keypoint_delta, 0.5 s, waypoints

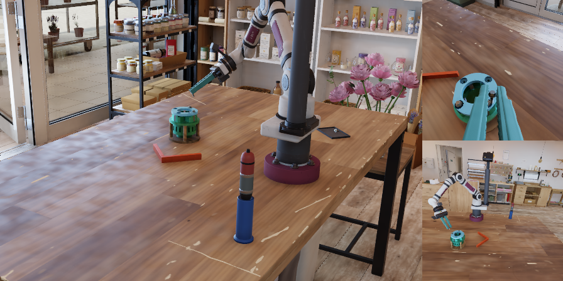R -50 498 1957, -77 57 -27, -22 16 96, 11. Camera 665, 1 33 94, 100 -3 0

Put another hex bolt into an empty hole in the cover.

R447535479494482491492474469
